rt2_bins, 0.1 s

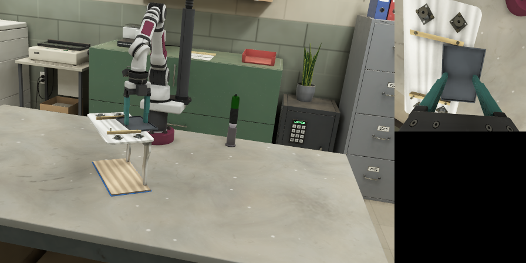R 396 34 206, 0 0 -100, -68 73 0, 61. Camera 1778 473 669, -94 -15 -32, -19 98 9

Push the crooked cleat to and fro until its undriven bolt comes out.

0 128 128 129 128 128 128 62
